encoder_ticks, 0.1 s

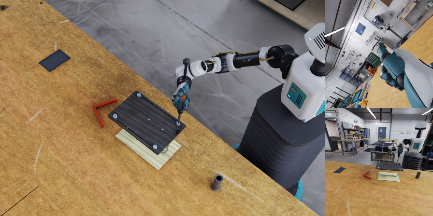R joints 26 45 117 102 -42 56, 528 -177 380, 0 100 9, 100 -1 4, 0, tips 54 100 78, 22 32 65, 5 28 62, -11 29 65, -28 37 70. Torso joints 287. Base. Camera 1193 520 1703, -35 -47 -81, -84 54 5
2339,2555,3378,3211,1567,2691,0,54,100,78,22,32,65,5,28,62,-11,29,65,-28,37,70,287,0,0,2048

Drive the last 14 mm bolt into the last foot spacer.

2362,2543,3369,3178,1561,2710,0,55,100,78,22,35,62,5,33,58,-11,31,60,-28,37,68,287,0,0,2048
